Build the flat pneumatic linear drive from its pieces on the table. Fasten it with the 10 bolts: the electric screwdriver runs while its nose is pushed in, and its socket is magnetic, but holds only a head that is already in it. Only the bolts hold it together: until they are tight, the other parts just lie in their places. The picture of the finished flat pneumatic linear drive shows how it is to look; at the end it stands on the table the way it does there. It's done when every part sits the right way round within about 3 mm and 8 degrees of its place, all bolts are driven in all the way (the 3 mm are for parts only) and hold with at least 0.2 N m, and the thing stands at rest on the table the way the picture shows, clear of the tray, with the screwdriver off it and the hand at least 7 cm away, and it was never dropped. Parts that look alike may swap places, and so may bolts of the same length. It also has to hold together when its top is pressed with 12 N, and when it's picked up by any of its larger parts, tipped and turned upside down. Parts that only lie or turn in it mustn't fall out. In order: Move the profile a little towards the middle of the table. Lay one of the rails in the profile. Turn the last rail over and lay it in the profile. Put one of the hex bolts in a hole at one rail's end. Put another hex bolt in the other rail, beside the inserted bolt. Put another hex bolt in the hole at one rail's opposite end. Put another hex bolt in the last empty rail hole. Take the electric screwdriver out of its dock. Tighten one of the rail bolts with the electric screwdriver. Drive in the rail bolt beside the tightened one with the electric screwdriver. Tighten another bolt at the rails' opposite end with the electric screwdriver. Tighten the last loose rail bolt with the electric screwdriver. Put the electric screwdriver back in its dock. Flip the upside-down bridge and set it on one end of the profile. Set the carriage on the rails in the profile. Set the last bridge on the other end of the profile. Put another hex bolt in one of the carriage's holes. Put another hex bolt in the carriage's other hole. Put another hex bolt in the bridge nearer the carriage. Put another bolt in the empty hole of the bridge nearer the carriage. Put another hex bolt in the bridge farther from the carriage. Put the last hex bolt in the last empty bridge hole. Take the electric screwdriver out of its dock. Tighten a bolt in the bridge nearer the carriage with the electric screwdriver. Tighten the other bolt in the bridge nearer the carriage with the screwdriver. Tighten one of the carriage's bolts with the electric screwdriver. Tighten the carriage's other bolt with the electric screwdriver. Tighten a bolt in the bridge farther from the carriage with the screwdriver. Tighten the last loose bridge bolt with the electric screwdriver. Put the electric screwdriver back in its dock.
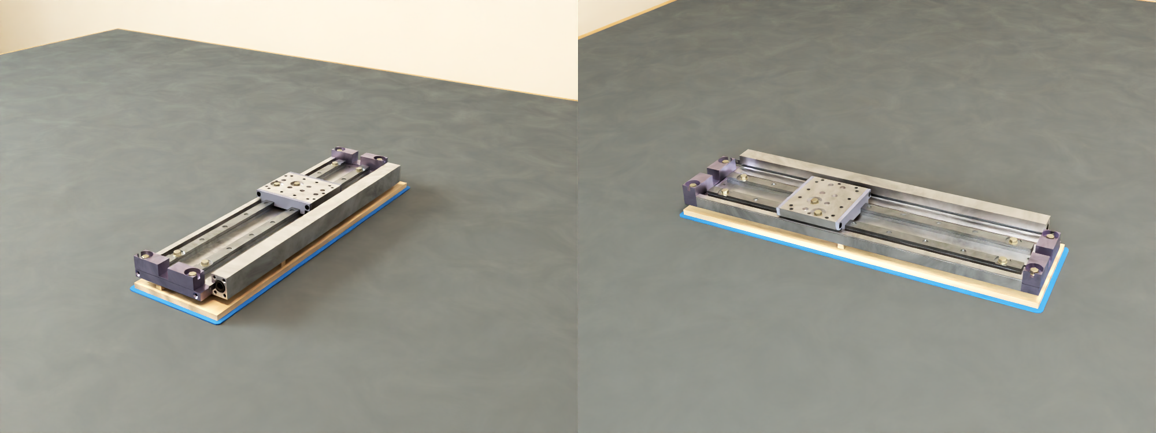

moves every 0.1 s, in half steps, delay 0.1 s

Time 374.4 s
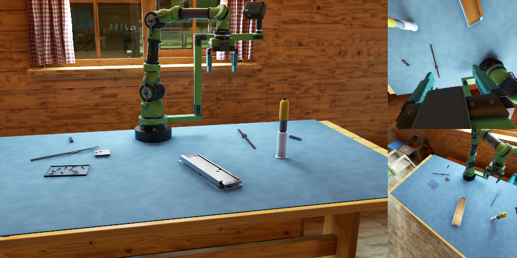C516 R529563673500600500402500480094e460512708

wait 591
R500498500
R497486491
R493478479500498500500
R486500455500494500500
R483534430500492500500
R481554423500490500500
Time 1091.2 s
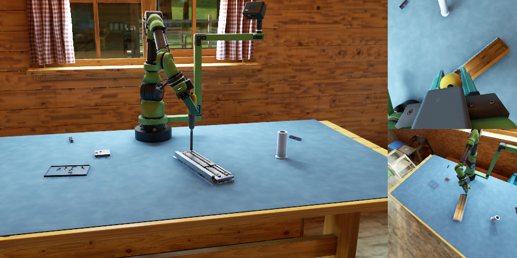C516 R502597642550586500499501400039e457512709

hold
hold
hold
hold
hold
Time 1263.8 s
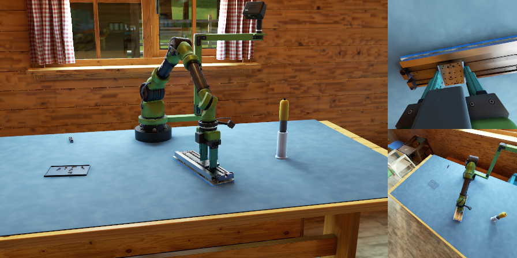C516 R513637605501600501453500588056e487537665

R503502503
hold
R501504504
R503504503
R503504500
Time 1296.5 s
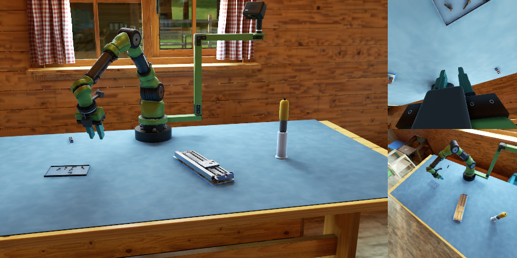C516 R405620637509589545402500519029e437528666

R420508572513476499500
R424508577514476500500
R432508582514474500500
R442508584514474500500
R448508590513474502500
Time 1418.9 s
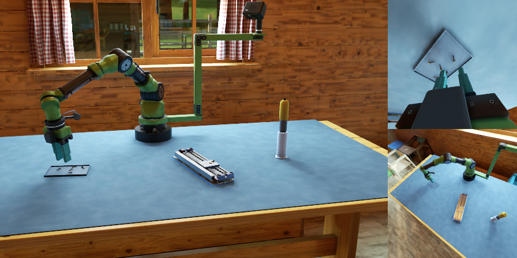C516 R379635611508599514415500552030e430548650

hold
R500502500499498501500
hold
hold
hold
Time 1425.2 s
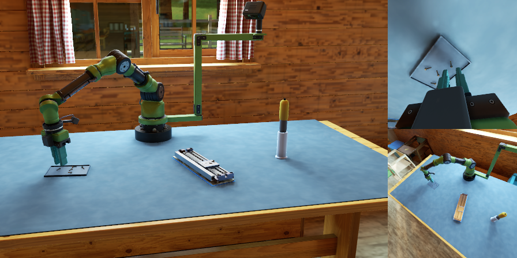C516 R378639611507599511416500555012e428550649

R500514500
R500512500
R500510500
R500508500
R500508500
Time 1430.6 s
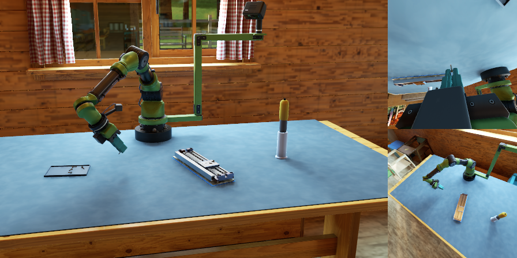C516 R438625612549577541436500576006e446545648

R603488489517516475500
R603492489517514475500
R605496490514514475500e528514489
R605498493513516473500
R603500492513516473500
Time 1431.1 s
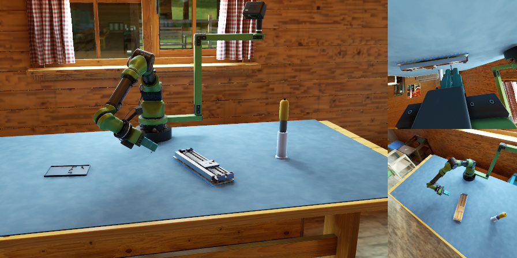C516 R467623610570557543447501585006e452548646

R602502490513514473500
R603504489512514475500
R603506489512516475500
R601506486510514473500e541528488
R598506483509514475500
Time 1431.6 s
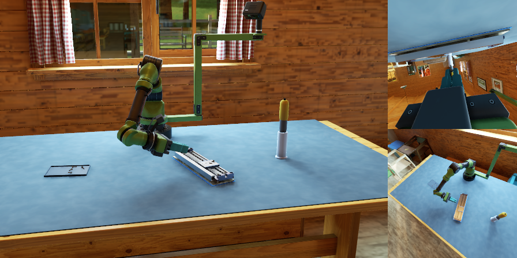C516 R496624608587532538460501592006e460553643

R591508484506514477500
R577514484506512480500
R552520488506508486500
R530520493502504493500
R513512496500502497500
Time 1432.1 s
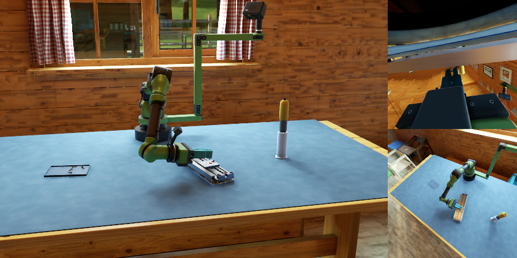C516 R516627605594513531468501595006e469562640

hold
hold
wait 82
R500502500
R499504501500500503500
R497508503
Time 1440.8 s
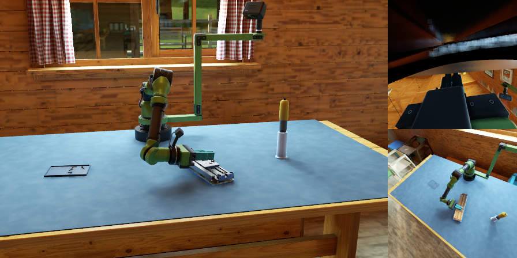C516 R517628605594513531469501595006e470564639

R499510504500500503500
R499510504
R500508503
R500506500
R500504500
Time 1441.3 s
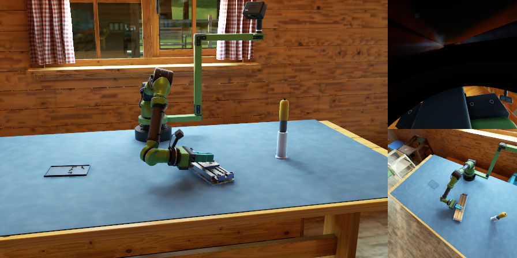C516 R517631606594515531469500595006e470564639

R499504501
R499506501
R499508501
hold
hold
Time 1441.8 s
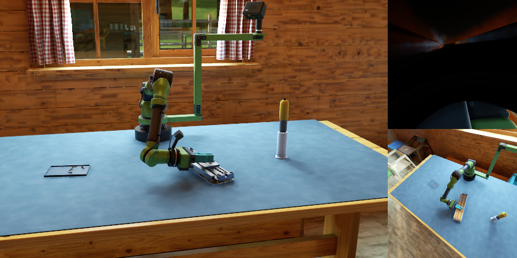C516 R517631606594513531469500595006e470565639

hold
R499508501500500503500
hold
hold
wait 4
R500506500
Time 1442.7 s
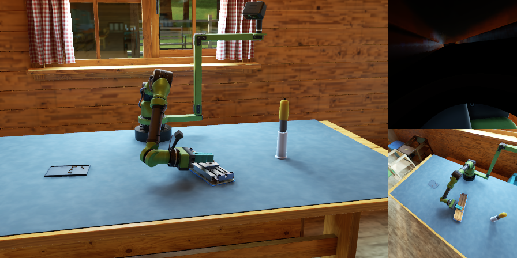C516 R517631606594513531469500595006e470565639

R500504500
hold
hold
hold
R499500501
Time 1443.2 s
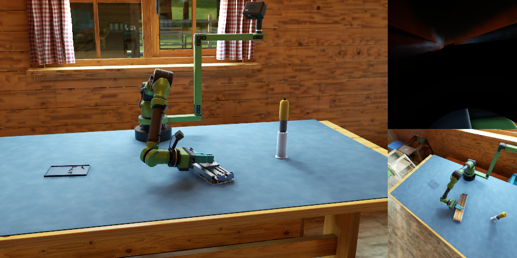C516 R517631606594514531469500595006e470565639

hold
R497500503
hold
hold
hold
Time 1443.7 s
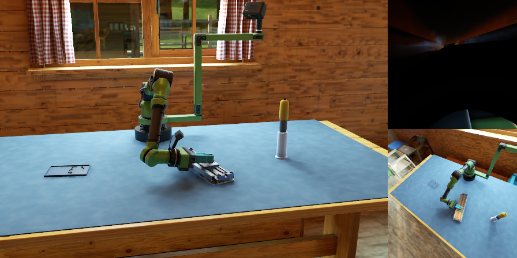C516 R517631606594514530469501595006e470565639

R496500501
hold
hold
hold
R494502500
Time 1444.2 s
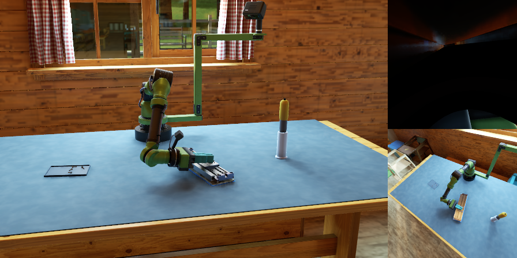C516 R517631606594514530469501595006e470565639

R496502499
hold
R497500497
R499500499
R501500499
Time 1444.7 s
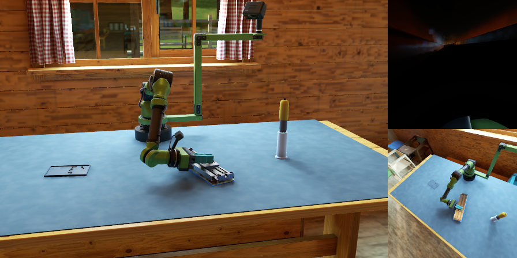C516 R517632606594514531469500595006e470565639

hold
R501498501
hold
R501500501
R500502503
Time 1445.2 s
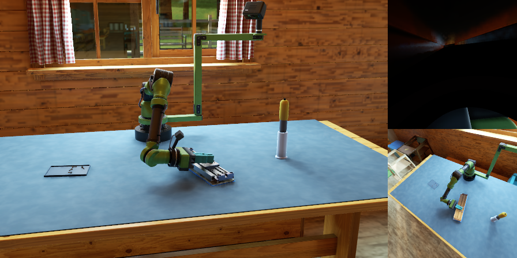C516 R517631606594515530469500595006e470565639

hold
hold
R499502501
hold
R497502500
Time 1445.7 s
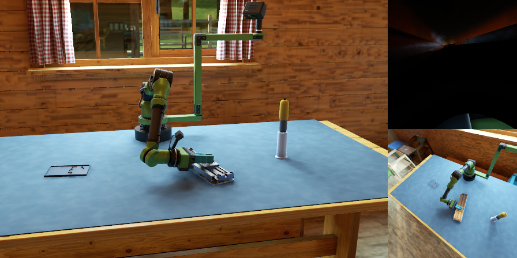C516 R517632606594514530469500595006e470565639

hold
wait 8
R500502500500500500514
R500502500500500500508
hold
hold
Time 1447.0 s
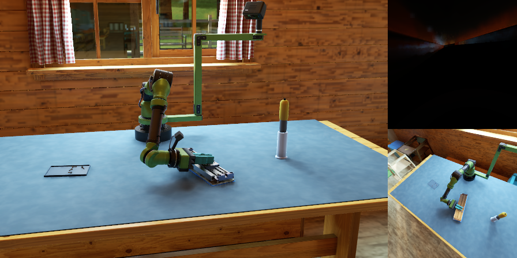C516 R517632606594514530469500595016e470565639

hold
hold
hold
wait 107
R496496501501498501500
R489482503499494504500
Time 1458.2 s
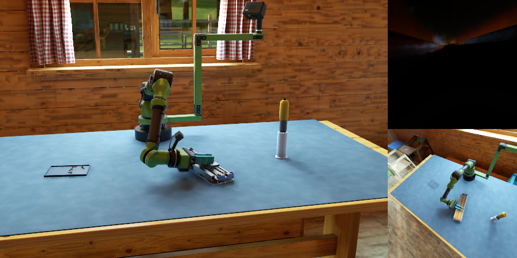C516 R517632606594514531469500595014e470565639

R477470505497488508516
R459474509496480513500
R445482512494472517500
R440488510493470518500
R438492510493470518500
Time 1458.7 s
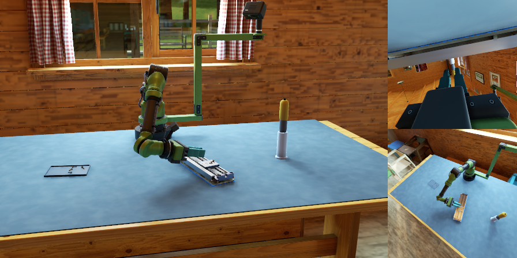C516 R506626608585526546453500588019e466561640

R436494512491468517500
R438494510488468517500
R436494509488468517500
R438496508487468515500
R439498506486468514500
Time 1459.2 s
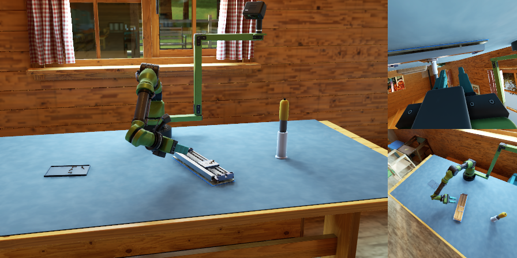C516 R489624610563544564429499571030e458559640

R439496506486468514500
R439496506486470514500
R438498505484470513500e500488506
R436502503483468511500
R438502502483468511500
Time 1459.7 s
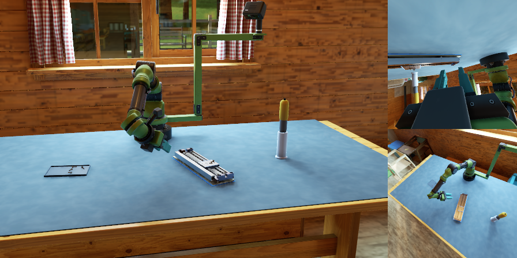C516 R471623611537560571412498547030e455557640

R439502501483468511500
R442502501483468508500
R441502499482470507500
R439502498480470505500
R439502495480468505500
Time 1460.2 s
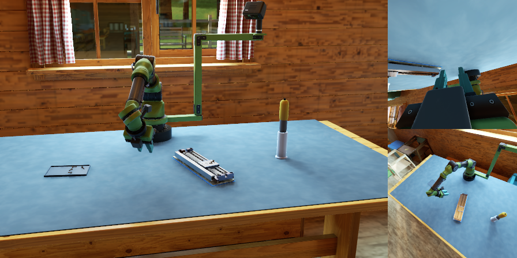C516 R455624610511574566402497520030e454552643

R439502495482468504500
R438502496480470503500
R439502498479470501500
R441506496479468501500
R442508495480468500500
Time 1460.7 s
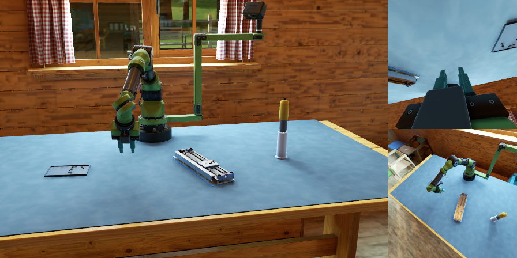C516 R438625609492586551400496491030e452543649

R442508495482470498500
R442508492480470497500
R445510489480468497500
R445512489482468495500
R445514489482470493500
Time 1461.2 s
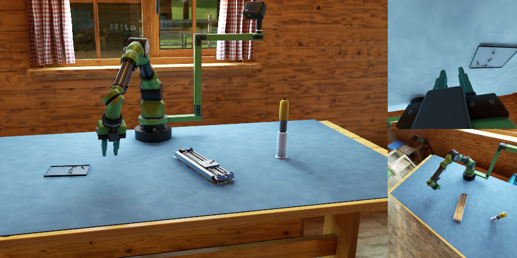C516 R422627606483594530408495462030e447536655

R445514489482470493500
R446512491480470491500
R445510492482470490500
R445510492483468488500
R445510492483468488500
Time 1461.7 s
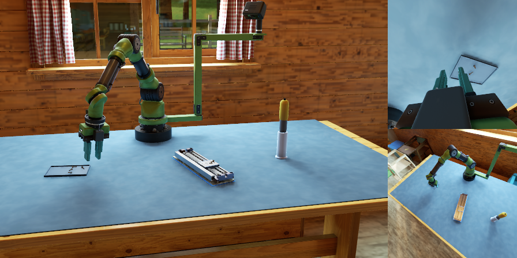C516 R409631603485598511420494440030e437533660

R446510494483470488500
R446512494486470488500
R446514491487470487500
R453516492487474487500
R468518495492482491500
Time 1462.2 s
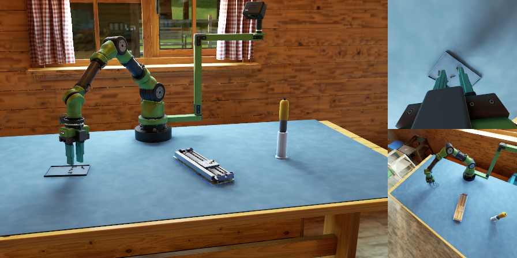C516 R392634600498600493442493419030e423536664

R480516497494488494500
hold
hold
R500500500
hold
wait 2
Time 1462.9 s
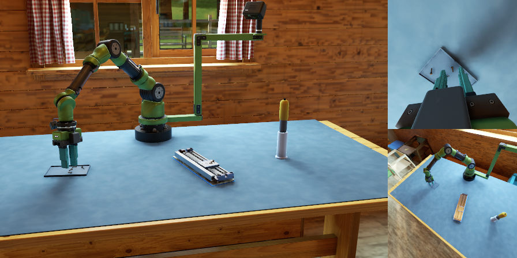C516 R389637600502599490448493415030e417539665

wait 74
R500500500500498500500
R500496503500492500500
R501492507501486499500
R501492510504478499500
R503496511504470499500
R503500514504466499500
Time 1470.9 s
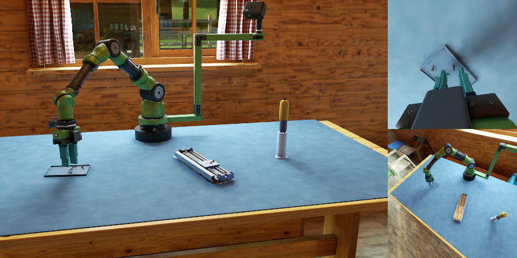C516 R389636601504600492457494410030e416539666

R501502516504466499500e501500499
R501502513504466499500
R501500513504466499500
R500502514504466499500
R500504514503466500500e501500499
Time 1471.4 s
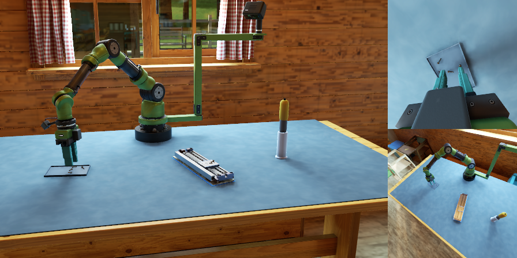C516 R389636605506600498488498401030e415539666

R501502516503466500500
R501500516504466501500
R501502516506466500500
R503502514506466500500
R500502514504466501500
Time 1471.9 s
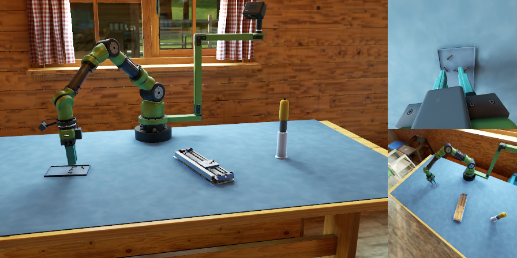C516 R389636609506600504521502402030e415539667

R501502516504466501500
R500502514504468501500
R498502513503470503500
R501502510501478501500
R501500507501486501500
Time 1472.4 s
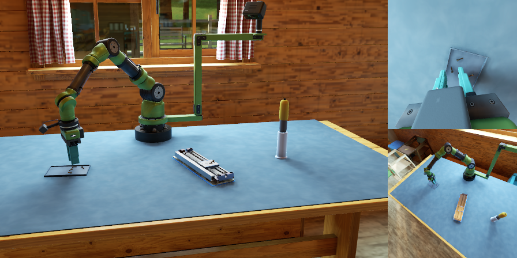C516 R389637613503600509548506412030e415538668

R501500504500492500500
hold
hold
hold
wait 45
R494502497499502501480
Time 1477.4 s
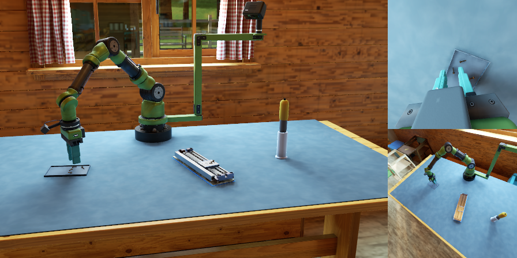C516 R389637614501600509556507418030e415538668

R486508491491504503500
R480512488489504503500
R483514488489504503500
R486516491491504503500
R493516496
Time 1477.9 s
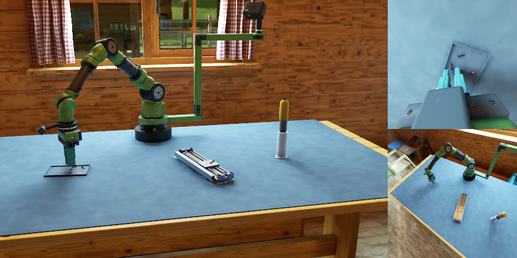C516 R386640611500600501553501415010e413538669

R496514499
R499512499
R500510500
R500508500
hold
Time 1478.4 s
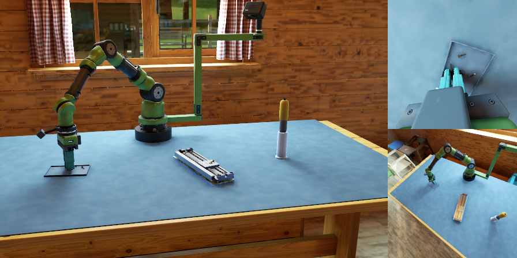C516 R385643611499600501553501415010e412540668

R500504500500500500490
hold
hold
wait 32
R501502501
R507488502497498503500
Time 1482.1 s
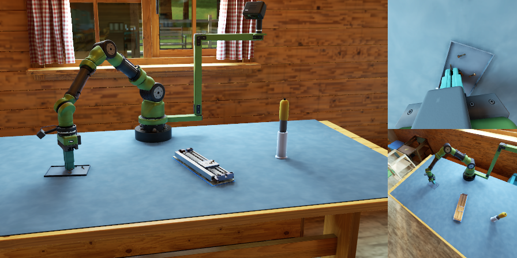C516 R385643611500600500553500415006e412540668

R520472500497498506500
R547462496493498513500
R572466491488496520500
R586472488487494521500
R589476486487494521500
